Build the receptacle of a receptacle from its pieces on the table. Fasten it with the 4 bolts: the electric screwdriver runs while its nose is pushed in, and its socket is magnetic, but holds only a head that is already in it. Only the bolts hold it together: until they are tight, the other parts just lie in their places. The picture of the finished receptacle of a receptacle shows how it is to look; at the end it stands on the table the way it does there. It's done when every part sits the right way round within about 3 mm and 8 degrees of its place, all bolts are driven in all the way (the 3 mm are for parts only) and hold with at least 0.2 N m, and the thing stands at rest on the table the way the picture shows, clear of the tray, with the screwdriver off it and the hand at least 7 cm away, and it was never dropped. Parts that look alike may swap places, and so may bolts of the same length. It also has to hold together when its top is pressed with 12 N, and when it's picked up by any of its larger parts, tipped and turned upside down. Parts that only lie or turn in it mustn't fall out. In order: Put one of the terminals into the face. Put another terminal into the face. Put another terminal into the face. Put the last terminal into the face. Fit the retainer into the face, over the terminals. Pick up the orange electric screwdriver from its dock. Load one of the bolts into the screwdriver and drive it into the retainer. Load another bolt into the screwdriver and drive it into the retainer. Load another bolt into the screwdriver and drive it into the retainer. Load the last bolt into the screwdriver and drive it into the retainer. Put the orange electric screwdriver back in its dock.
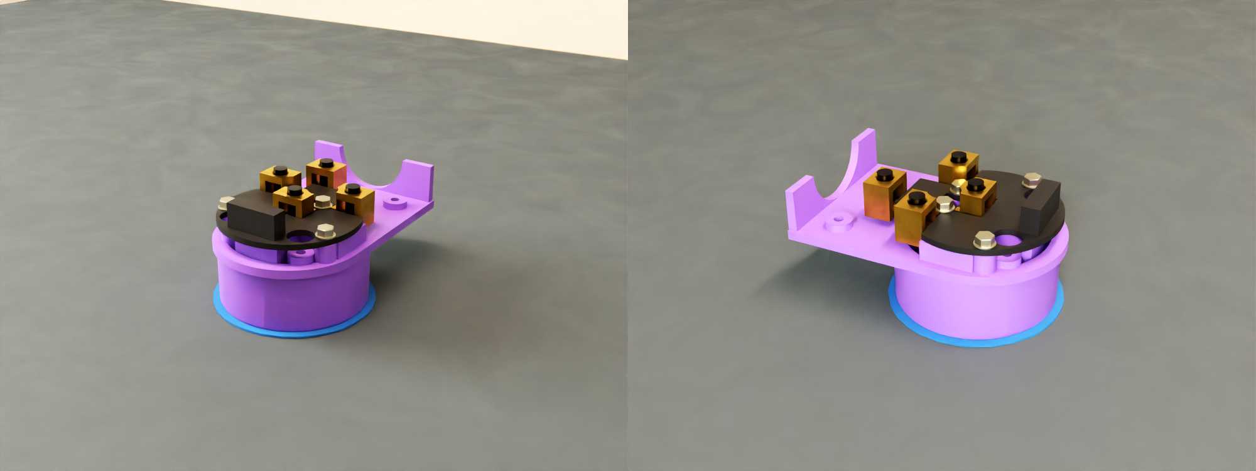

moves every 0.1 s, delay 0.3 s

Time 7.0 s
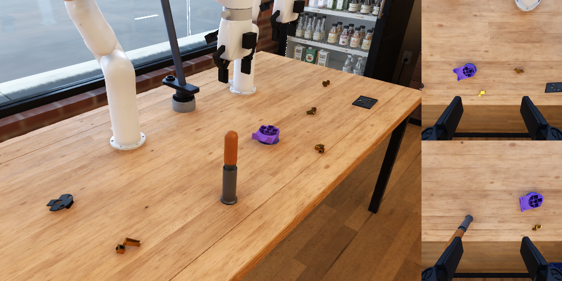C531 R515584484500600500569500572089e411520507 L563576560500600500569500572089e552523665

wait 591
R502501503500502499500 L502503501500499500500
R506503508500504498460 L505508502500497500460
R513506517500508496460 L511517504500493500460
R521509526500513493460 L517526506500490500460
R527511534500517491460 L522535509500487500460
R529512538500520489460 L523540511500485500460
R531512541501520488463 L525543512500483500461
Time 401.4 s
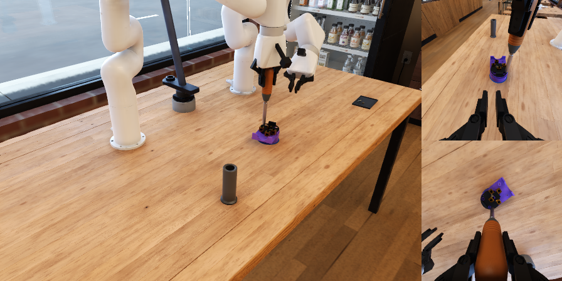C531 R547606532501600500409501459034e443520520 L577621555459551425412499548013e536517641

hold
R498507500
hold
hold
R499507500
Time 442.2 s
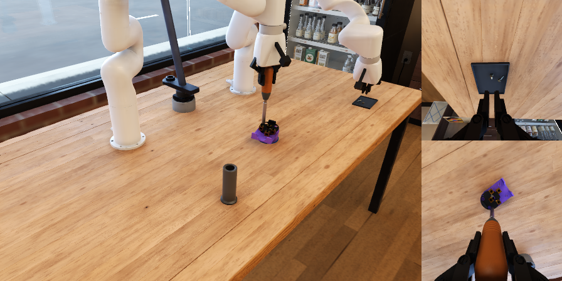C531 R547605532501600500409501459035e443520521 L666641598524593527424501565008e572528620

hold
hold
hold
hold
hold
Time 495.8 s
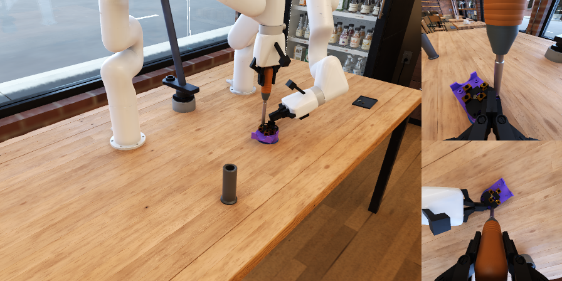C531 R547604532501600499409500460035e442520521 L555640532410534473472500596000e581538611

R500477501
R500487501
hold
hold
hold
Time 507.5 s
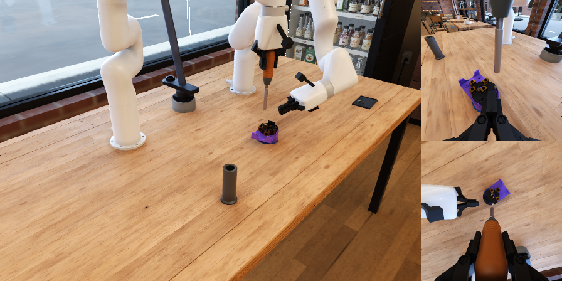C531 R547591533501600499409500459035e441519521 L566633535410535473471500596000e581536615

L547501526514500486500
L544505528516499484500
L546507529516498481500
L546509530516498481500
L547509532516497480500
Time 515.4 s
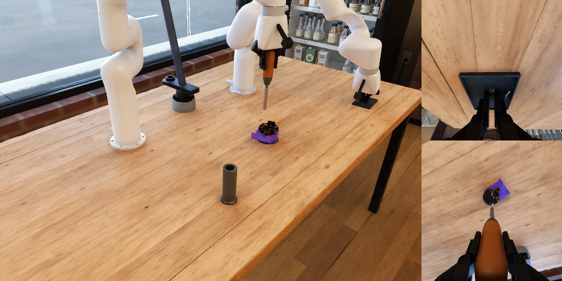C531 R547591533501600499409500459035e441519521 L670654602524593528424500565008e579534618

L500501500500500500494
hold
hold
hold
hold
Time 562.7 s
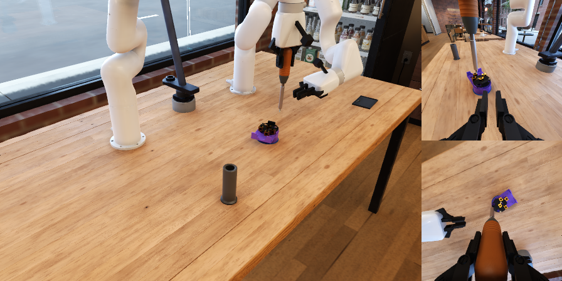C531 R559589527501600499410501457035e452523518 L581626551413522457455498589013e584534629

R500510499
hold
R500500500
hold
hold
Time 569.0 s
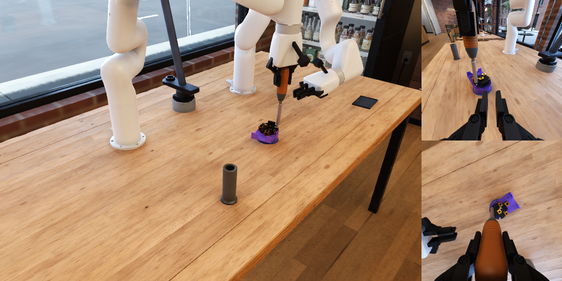C531 R559603526501600499410501457034e453523517 L581626551413522457455498589013e584534629

hold
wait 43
R500501500
R500504500
R500506500
R500506500
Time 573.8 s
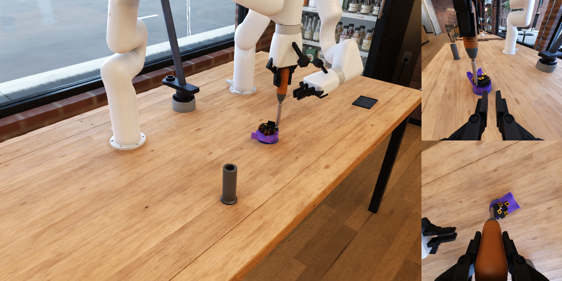C531 R559603526501600499410501456034e453523517 L581626551413522457455498589013e584534629

R500506500
R500508500
R500507500
R499507500
hold
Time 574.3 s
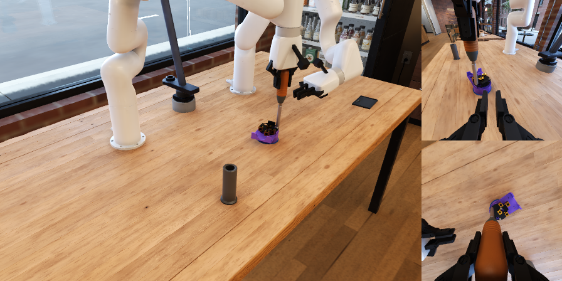C531 R559605526501600499410500456034e454523517 L581626551413522457455498589013e584534629

R499507500
hold
hold
R499507500
hold
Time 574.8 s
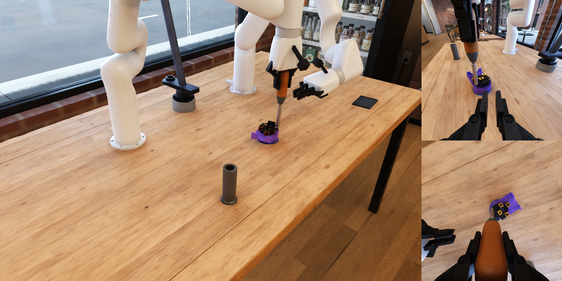C531 R559606526501600499410500456035e454524517 L581626551413522457455498589013e584534629

R500508500
hold
hold
hold
R499507501
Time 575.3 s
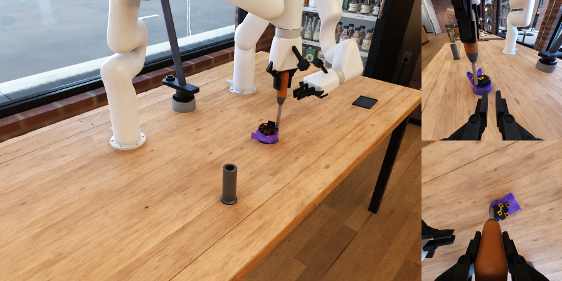C531 R559606526501600499410500456035e454524517 L581626551413522457455498589013e584534629

R499507501
hold
hold
R499507501
R499508501
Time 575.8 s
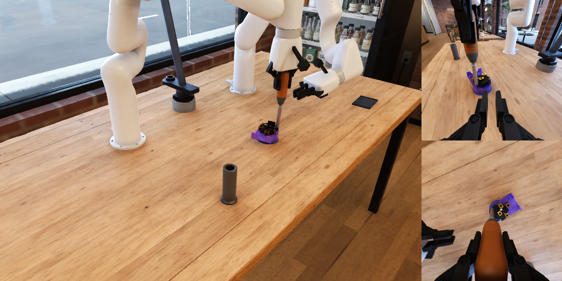C531 R559606526501600498410500456035e454524517 L581626551413522457455498589013e584534629

hold
hold
hold
R498508501
hold
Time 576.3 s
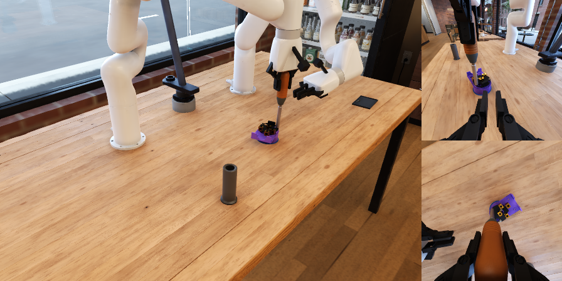C531 R559607525501600498410500456035e454524517 L581626551413522457455498589013e584534629

hold
hold
hold
R499507502
hold
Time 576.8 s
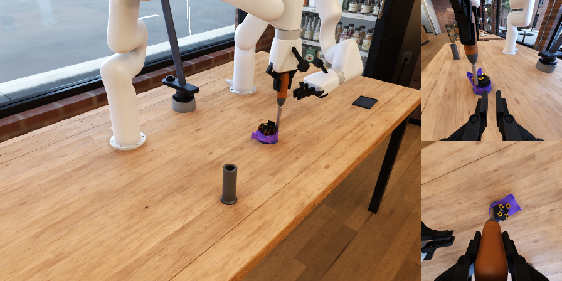C531 R559607525501600499410500456035e454524517 L581626551413522457455498589013e584534629

hold
hold
hold
hold
hold
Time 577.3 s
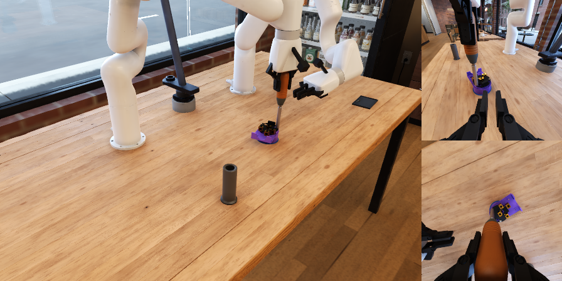C531 R559607525501600498410501456035e454524517 L581626551413522457455498589013e584534629

hold
hold
hold
R499506501
hold
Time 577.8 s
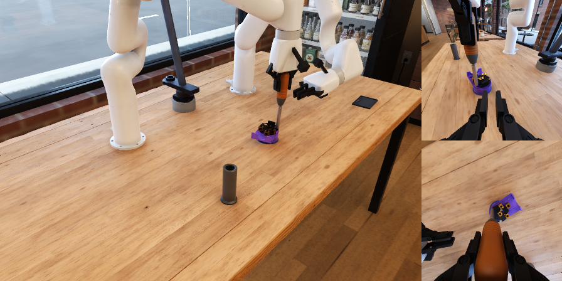C531 R559607525501600498410500457035e454524517 L581626551413522457455498589013e584534629

R499507501
hold
R499508501
hold
hold
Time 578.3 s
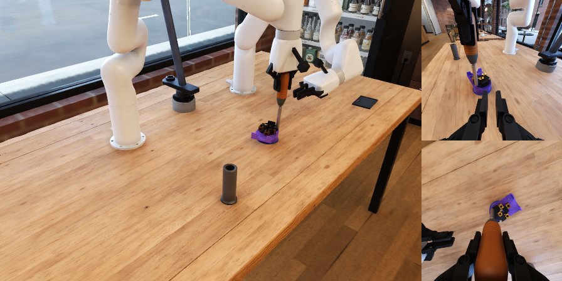C531 R559607525501600498410500457035e454524517 L581626551413522457455498589013e584534629

hold
hold
hold
R498507501
hold
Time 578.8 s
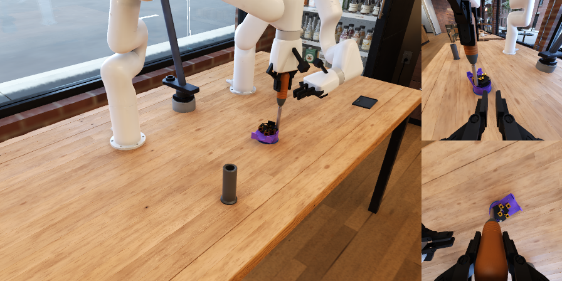C531 R559607525501600498410500457035e454524517 L581626551413522457455498589013e584534629

hold
hold
hold
hold
hold
hold
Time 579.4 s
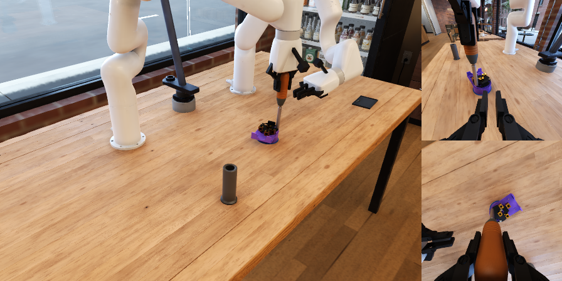C531 R559607525501600498410500457035e454524517 L581626551413522457455498589013e584534629

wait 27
L499500499
L495502496500497499500
R499505501 L488504492501492498487
R499504502 L477507486502485497500
R498502502 L470509482503479496500
R498502501 L463511478503475496500
R498502501 L464513477503472495500
L466515479503475495500
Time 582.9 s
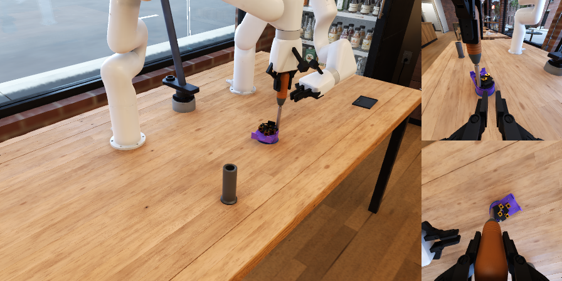C531 R559607525501600498410500457035e454524517 L576627547419525447445498584010e578530629

L473515482503479496500
L482515487502486497500
L486514490501492498500
R499503501501500501500 L494510493
L496506495
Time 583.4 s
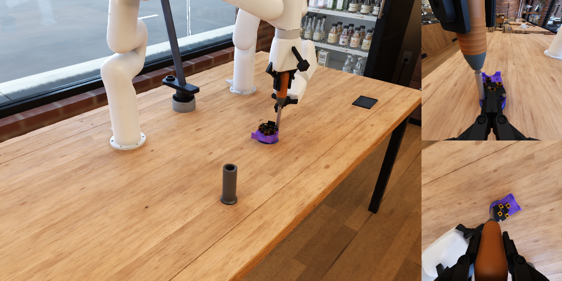C531 R559607525502600498410501457035e454523517 L559634536449533421416499554000e560522627

hold
hold
hold
hold
hold
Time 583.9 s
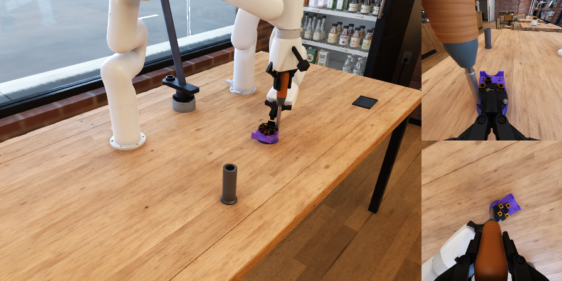C531 R559606525501600499410501457035e454524517 L555638533455534418412500548000e562523624

hold
hold
hold
hold
hold
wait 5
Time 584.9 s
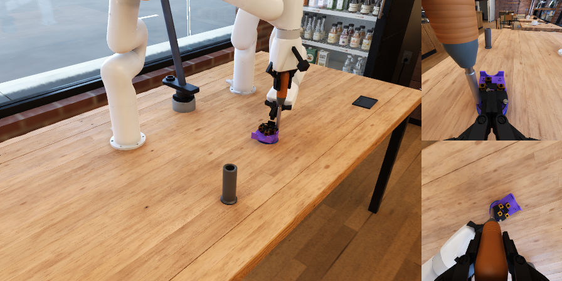C531 R559607525501600499410501457035e454524517 L555638533455534418412500548000e562523624

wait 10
L500500499
L499502498
L498504498
L499504499
L500504500
L500504500
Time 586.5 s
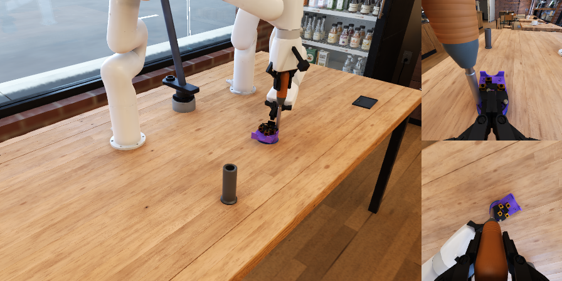C531 R559607525501600499410501457035e454524517 L555639532455534418412500548000e563523624

hold
hold
hold
hold
L499502501
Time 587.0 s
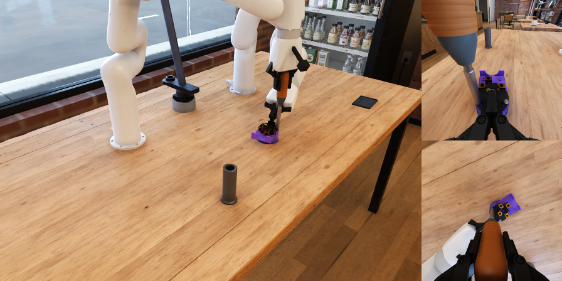C531 R559607525501600499410501457035e454524517 L555640532455534417412500548000e565524623

hold
hold
L499503500
L499502501
Le492499493
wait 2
L499503500
hold
L499502500
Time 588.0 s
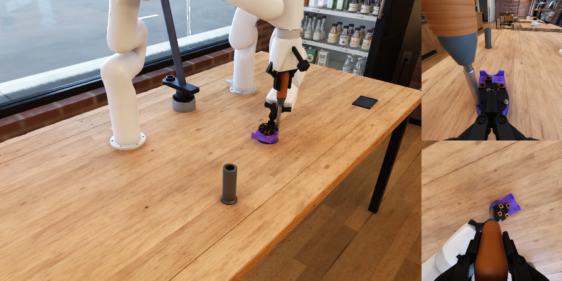C531 R559607525501600499410501457035e454524517 L555640532455533417412500548000e563524622

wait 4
R498500501
R498497500
R498493500
R499487501
R500478501
R501473500
R501472499
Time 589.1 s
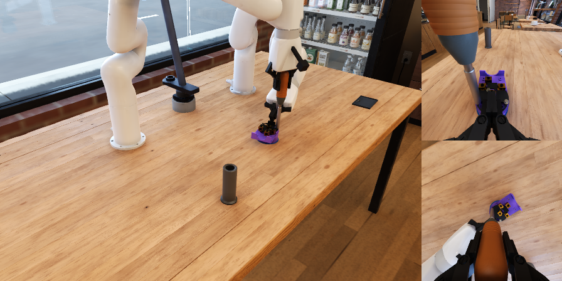C531 R559606525502600499410502457035e453523517 L555640532455534417412500548000e562524622

R500476500
R500485500
hold
hold
hold
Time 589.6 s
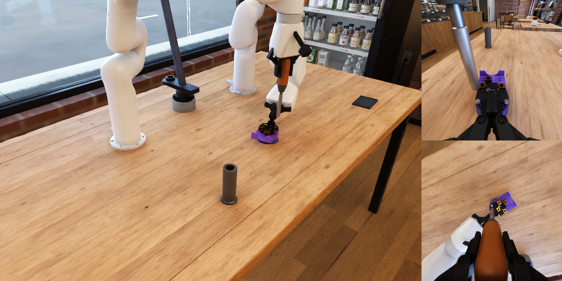C531 R559594525501600499410500457035e452523518 L555640532455534417412500548000e562524622

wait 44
L500501501
L500499502
L502495506
L506489511
L500500500
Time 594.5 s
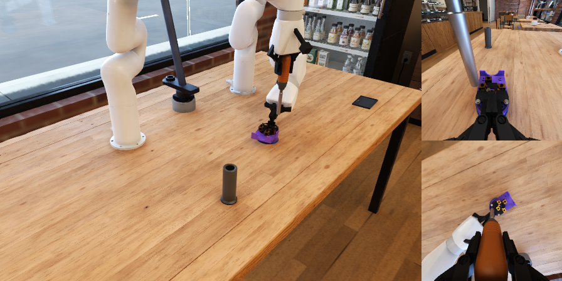C531 R559593525501600499410500457035e452523518 L555640532455534417412500548000e562524622

L496506495
hold
hold
hold
hold
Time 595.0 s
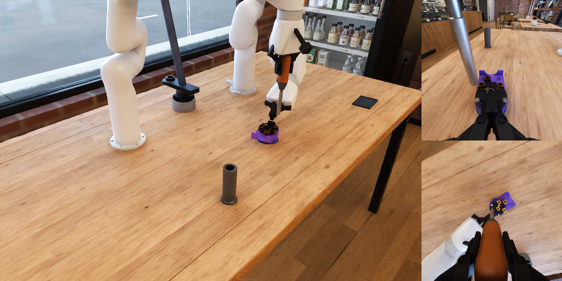C531 R559593525501600499410500457035e452523518 L555639533454534418413500548000e561523623

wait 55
L500500500500500500514
L502499503500500500508
L504497507
L509494514501500501500
L513492522
L521492526505498504500
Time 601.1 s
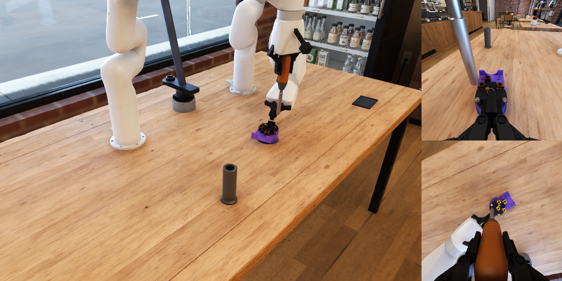C531 R559593525501600499410500457035e452523518 L556639534455534418412500548000e561523623

L527495527510496509500
L534498526515494514500
L539502526520492517500
L542503524523490519500
L544502524524488519500
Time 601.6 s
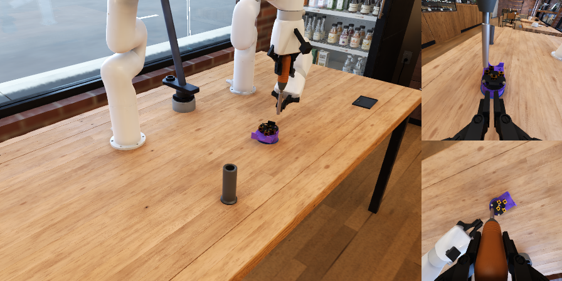C531 R559593525501600499410500457035e452523518 L566635546455539419411487544006e554520629

L544502525524487519500
L543501525524487518500
L543502525524485517500
L541502524523485516500
L543503525523484515500
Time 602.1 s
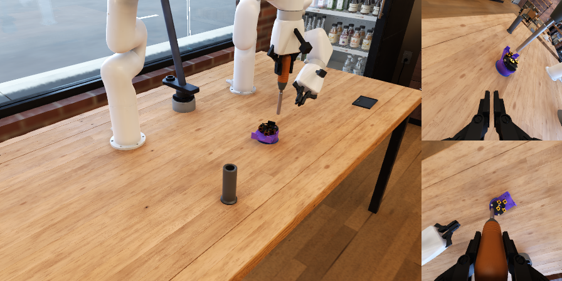C531 R559593525501600499410500457035e452523518 L588637559455554429417445511006e555520632

L544502525524483514500
L544502525524481514500
L543502525523480513500
L541503524522481512500
L543502523523480511500
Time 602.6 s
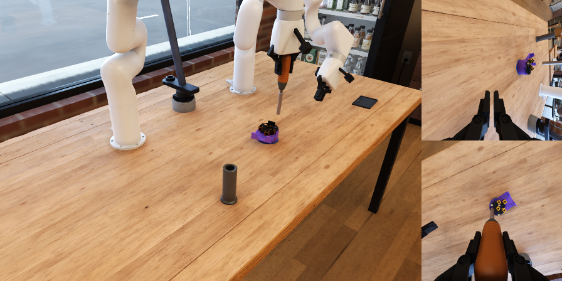C531 R559593525501600499410500457035e452523518 L610638573457570443440430461006e562522633

L544501524523478510500
L543501525523478509500
L543501526522477508500
L541502526521477507500
L542502526522476505500
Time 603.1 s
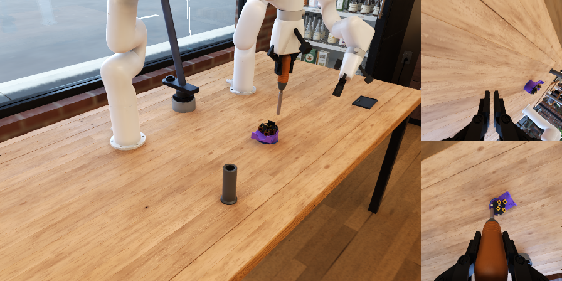C531 R559593525501600499410500457035e452523518 L633639586460581458477446419006e572526632

L541502525522476505500
L539501522519477503500
L537501522518478502500
L530501518514483501500
L519501511509489501500
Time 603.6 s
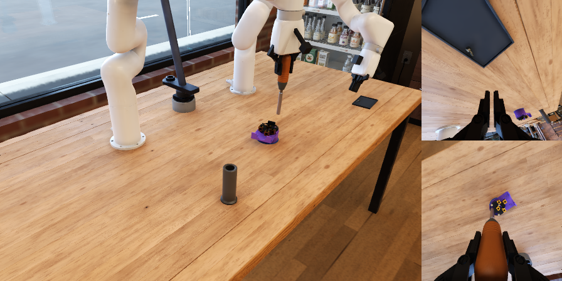C531 R559593525501600499410500457035e452523518 L655639599465590475521482404006e582533629

L510501507505494500500
L504500501
hold
L500500500500500500500
hold
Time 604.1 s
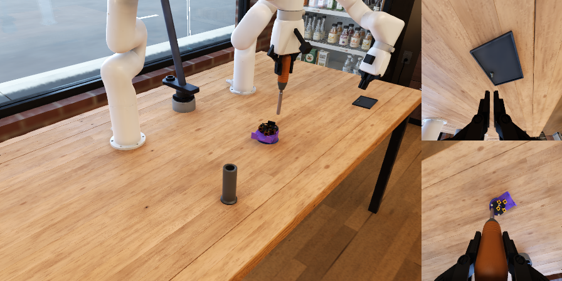C531 R559593525501600499410500457035e452523518 L666640606468593484543499410006e589539627

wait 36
L499502500
L497506499
L494511497
L491516495
L491519495500499500500
L493518497
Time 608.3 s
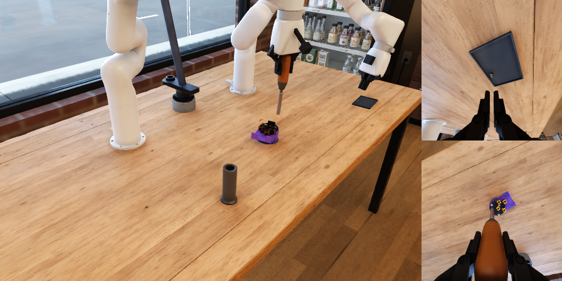C531 R559593525501600499410500457035e452523518 L666641606468593484543499410006e589539627

L497515498
L499512499e504503502
L499510500
L500508501
L501505500
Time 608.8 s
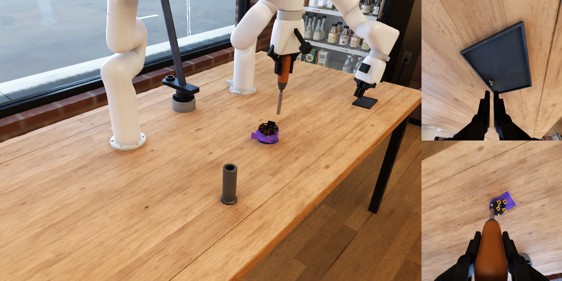C531 R559593525501600499410500457035e452523518 L663649604468593484544499410006e589540625

L502503501
L504501503
L505501504
L506501504
L507501504
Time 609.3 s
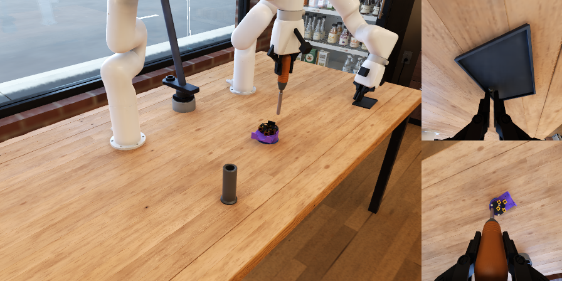C531 R559593525501600499410500457035e452523518 L663653604468593484544499410006e591541626

L507500504
L507500504
L506500503
L505500502
L504498502
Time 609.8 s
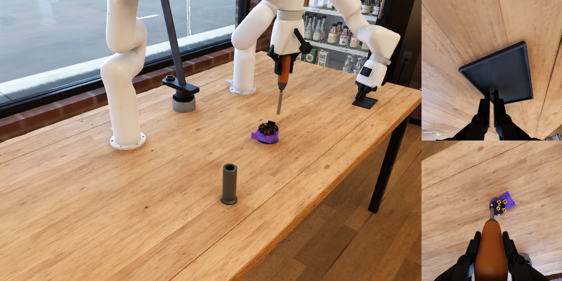C531 R559593525501600499410500457035e452523518 L666653606468593484544499410006e593543626

L501496501
L499492499500500500504
L499489498
L498491498
L498495500
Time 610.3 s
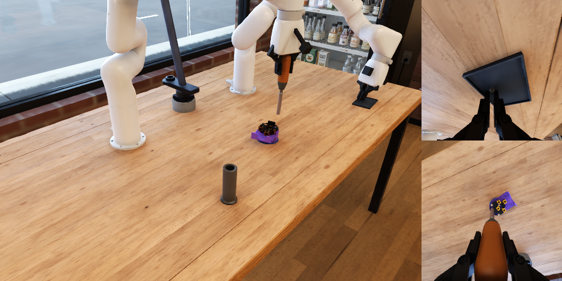C531 R559593525501600499410500457035e452523518 L668653608468593484544500410006e594544627

hold
hold
hold
hold
hold
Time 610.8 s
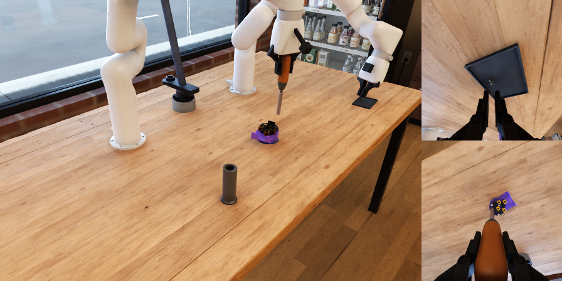C531 R559593525501600499410500457035e452523518 L667649607468593484544499410010e592542627

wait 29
L500500500500500500503
L500502500
L499505500
L498509500
L498511500500500500496
L499510500
L500506500
L501502500
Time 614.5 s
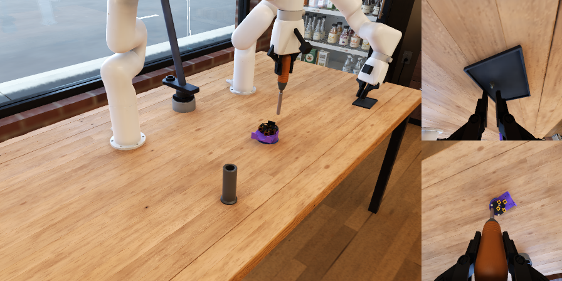C531 R559593525501600499410500457035e452523518 L667652607468593484544499410013e593543627

hold
L500501500501499500493
hold
L500501499500500500500
hold
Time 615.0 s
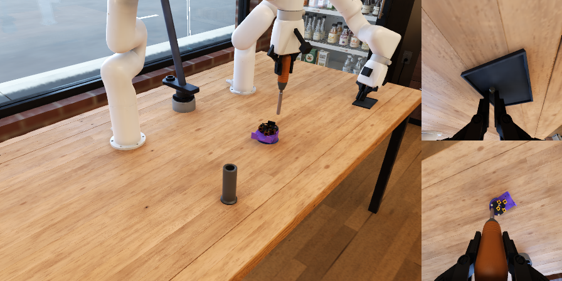C531 R559593525501600499410500457035e452523518 L667654607468593484544500410006e594544627

hold
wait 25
L499498500
L499493500
L500485499499501500500
L499479497499502500500
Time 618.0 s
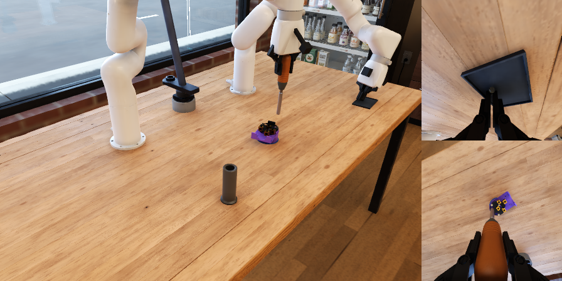C531 R559593525501600499410500457035e452523518 L667654607468594484544500410003e594544626

L492479494496506500500
L484482490493512500500
L477487486490518499500
L469490481486523498500
L464493478484526498500
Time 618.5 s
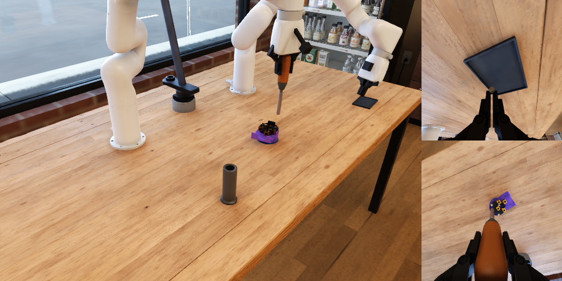C531 R559593525501600499410500457035e452523518 L665646606467593483540497409003e591540627

L465494478483526497500
L465495477483525497500
L465496478482525497500
L465495479482525496500
L465494479482525495500
